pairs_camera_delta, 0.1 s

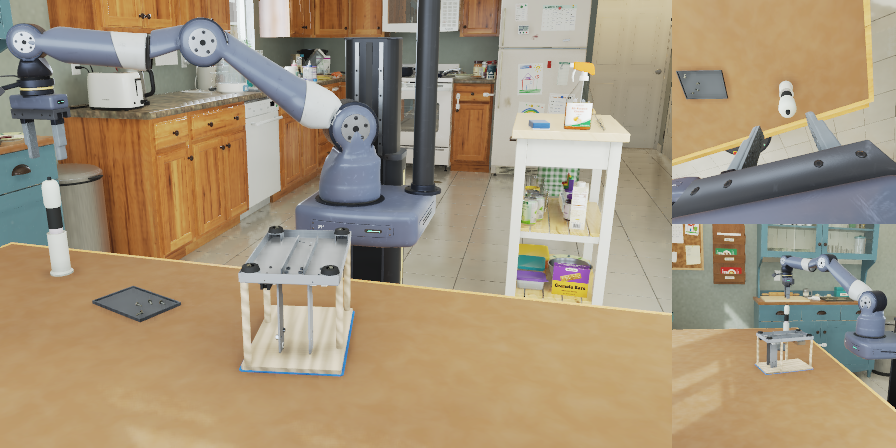R -604 -149 1297, 2 95 30, -94 -8 33, 62. Base. Camera 484, 0 -96 -28

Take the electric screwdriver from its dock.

position x=-3 y=+12 z=+5 rotation rx=-0.8 ry=+1.3 rz=+1.2 | base forward=+0 left=+0 turn_left=+0.0
